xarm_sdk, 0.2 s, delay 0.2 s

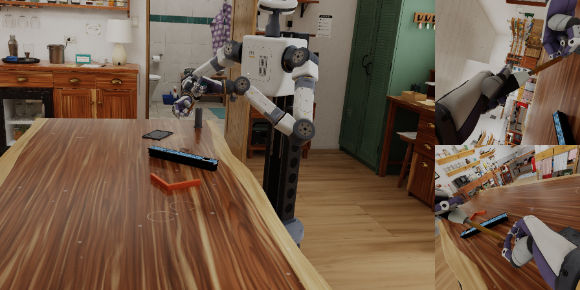R 471 -98 126, 14 84 -53, 98 -18 -1, 0, tips 18 41 106, 19 53 108, 7 45 62, -10 43 57, -22 42 51. L 539 12 240, 83 -15 -53, -21 81 -55, 0, tips 66 -96 78, 21 -32 81, 5 -27 67, -11 -25 59, -27 -27 55. Base. Camera 1687 1488 574, -64 -72 -28, -76 65 5
right.set_servo_cartesian([470.6, -98.2, 126.2, -178.9, -58.0, 78.9])
right.set_gripper_position(0)
right.move_thumb(17.7, 40.9, 105.9)
right.move_index(18.9, 53.2, 107.7)
right.move_middle(6.8, 45.0, 62.5)
right.move_ring(-10.2, 42.8, 56.5)
right.move_little(-21.8, 42.0, 51.4)
left.set_servo_cartesian([538.8, 11.8, 240.1, -134.3, 40.2, -132.4])
left.set_gripper_position(0)
left.move_thumb(66.2, -95.7, 78.0)
left.move_index(20.6, -32.3, 80.8)
left.move_middle(5.5, -27.1, 66.9)
left.move_ring(-10.8, -25.5, 59.3)
left.move_little(-26.8, -27.2, 54.5)
base.move(0.0, 0.0, 0.0)

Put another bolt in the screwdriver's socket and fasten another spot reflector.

right.set_servo_cartesian([470.0, -98.4, 127.1, -178.9, -58.0, 79.0])
right.set_gripper_position(2)
right.move_thumb(17.8, 45.8, 103.9)
right.move_index(19.9, 47.3, 103.7)
right.move_middle(6.8, 45.1, 62.4)
right.move_ring(-10.3, 42.8, 57.1)
right.move_little(-21.2, 41.6, 51.8)
left.set_servo_cartesian([539.0, 10.7, 238.0, -134.5, 40.0, -132.5])
left.move_thumb(64.5, -95.2, 80.0)
left.move_index(20.7, -31.9, 76.6)
left.move_middle(5.2, -30.1, 60.9)
left.move_ring(-11.6, -28.9, 55.3)
left.move_little(-26.2, -27.7, 53.1)
